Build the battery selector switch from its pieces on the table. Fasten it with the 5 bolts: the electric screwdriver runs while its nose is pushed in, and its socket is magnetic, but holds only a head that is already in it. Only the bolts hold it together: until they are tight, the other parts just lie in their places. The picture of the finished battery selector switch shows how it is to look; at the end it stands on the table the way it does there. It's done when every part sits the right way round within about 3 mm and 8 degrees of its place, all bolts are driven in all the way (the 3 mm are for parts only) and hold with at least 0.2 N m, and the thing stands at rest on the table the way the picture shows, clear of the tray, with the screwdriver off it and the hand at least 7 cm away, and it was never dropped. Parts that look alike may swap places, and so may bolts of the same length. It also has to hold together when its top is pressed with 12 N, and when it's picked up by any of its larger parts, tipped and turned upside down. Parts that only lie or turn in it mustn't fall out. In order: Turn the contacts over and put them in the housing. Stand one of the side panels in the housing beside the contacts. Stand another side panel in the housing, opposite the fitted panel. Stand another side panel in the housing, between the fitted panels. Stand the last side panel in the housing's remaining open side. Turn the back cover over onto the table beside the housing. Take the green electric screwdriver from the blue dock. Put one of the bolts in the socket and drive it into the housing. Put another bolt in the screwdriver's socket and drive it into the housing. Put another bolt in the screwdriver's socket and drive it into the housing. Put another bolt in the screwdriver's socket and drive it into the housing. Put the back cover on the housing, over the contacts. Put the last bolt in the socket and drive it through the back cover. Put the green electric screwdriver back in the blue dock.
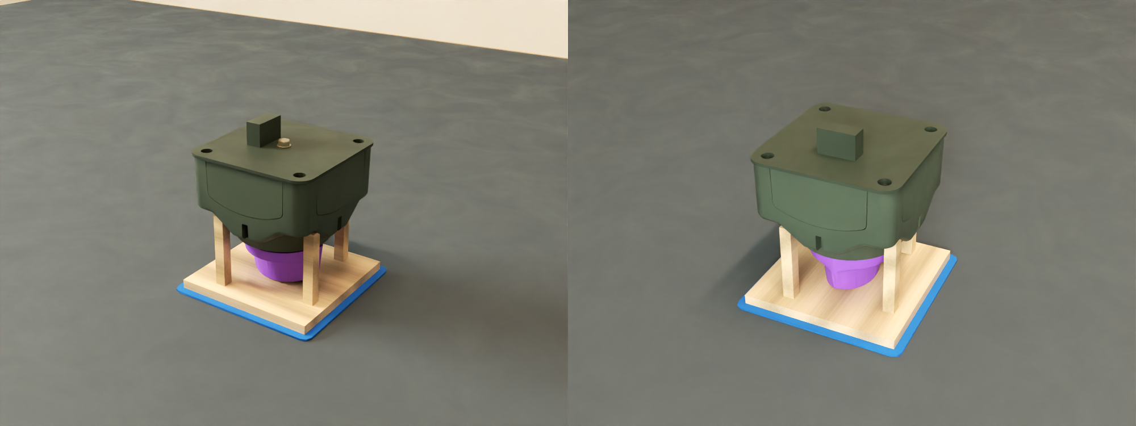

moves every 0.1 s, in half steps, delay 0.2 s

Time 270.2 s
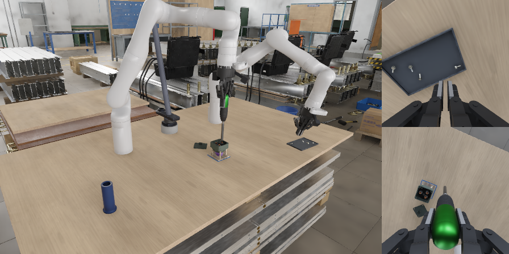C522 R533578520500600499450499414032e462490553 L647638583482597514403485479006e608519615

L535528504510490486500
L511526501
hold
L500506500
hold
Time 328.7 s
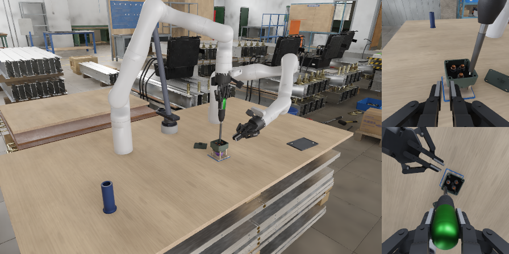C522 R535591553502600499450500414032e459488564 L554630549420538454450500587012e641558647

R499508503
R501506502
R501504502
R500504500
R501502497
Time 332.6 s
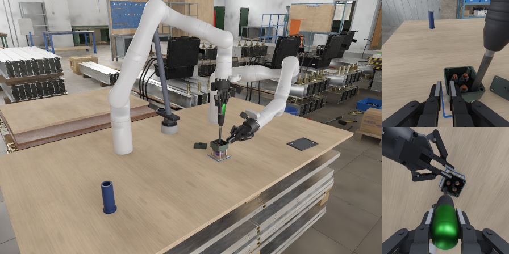C522 R535597553501600499450500414032e461489565 L546632544420538454450500587012e640561640

hold
hold
hold
hold
hold
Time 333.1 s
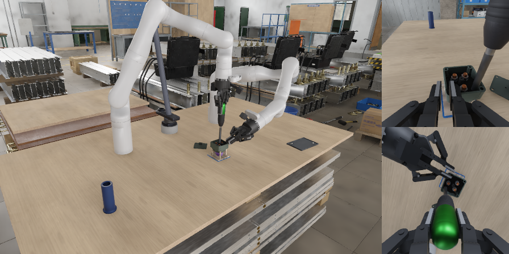C522 R535597553501600499450500414032e461489565 L545632544419537454450500587012e641562640

L502504499499500498500
R498510501
R498512501
hold
hold
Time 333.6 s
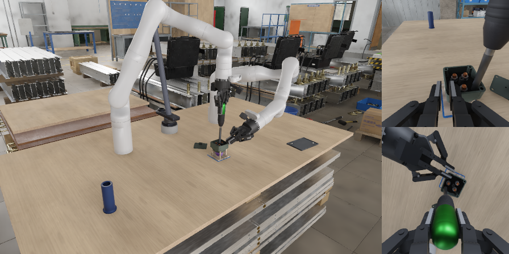C522 R535597553501600499450500414032e461489565 L545632544419537454451500587012e641562640

R500512500
hold
hold
hold
hold
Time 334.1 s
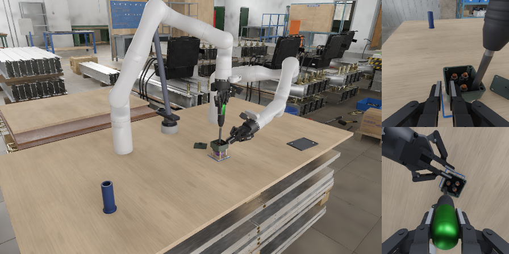C522 R535598553501600499450500414032e461490565 L545632544419537454451500587012e641562640

hold
R497512499
hold
hold
hold
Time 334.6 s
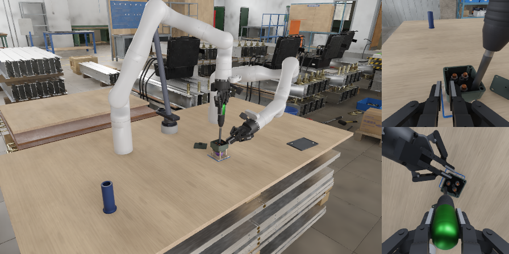C522 R535598553501600499450500413032e461490565 L545632544419537454451500587012e641562640

hold
hold
hold
hold
hold
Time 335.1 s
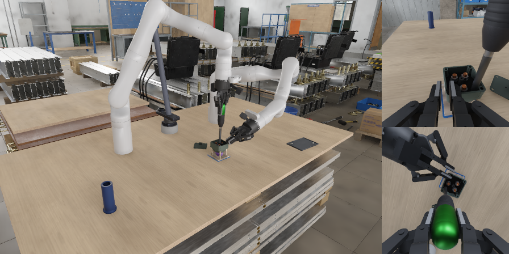C522 R535598553502600499451500413032e461489565 L545632544419537454451500587012e641562640

hold
hold
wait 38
R500502500
R498490501
R498480501
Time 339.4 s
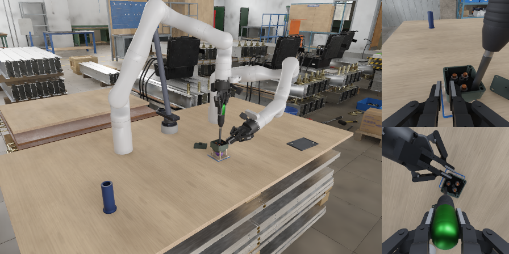C522 R535598553502600499450500413032e461489565 L545632544419537454451500587012e641562640

R500468500
R502448499 L504494499
R498438494 L507482502
R497440470 L527470513
R496452439 L551468524502498499496
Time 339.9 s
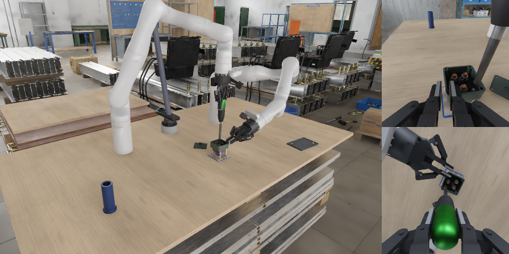C522 R535592553502600499450500413032e459488565 L545632544419538454451500587012e640561640

R494468408 L575480531511498495500
R496476394 L588494535522498489500
R496484394 L599504534529494485500
R497486409 L601510534534492483500
R498486432 L602512533538492480500
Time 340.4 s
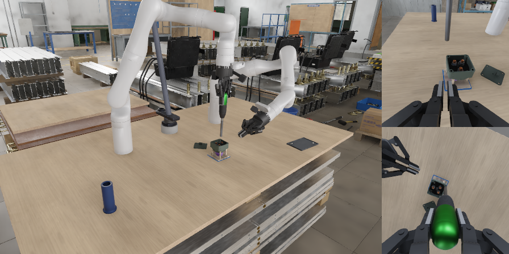C522 R534580533502600499450500414032e458488558 L563627552423547457448494585006e638547649

R498490454 L602512531537492478500e444414469
R500496479 L602512531537490476500
L602512531537488476500
L602512531535486477500
L604514531535486477500
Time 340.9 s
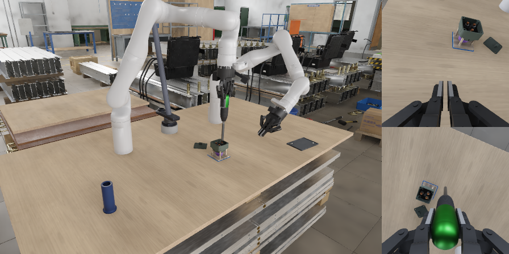C522 R534578520502600500450500414032e461489552 L589630561437572469438478575006e626525646

L606514532534486475500
L604512531533486473500
L604510532531484472500
L602512531531484472500
L601516534531482472500
